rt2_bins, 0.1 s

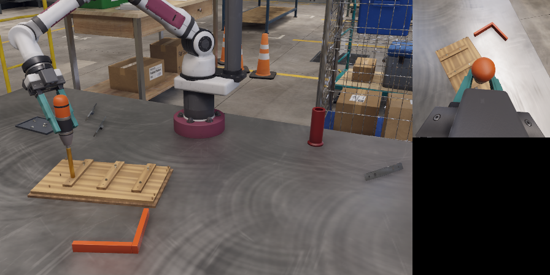R 466 -130 926, 21 57 -79, 94 -34 0, 35. Camera 1176 582 1318, -82 -39 -41, -42 91 -1

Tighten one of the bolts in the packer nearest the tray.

0 128 128 128 128 128 128 255
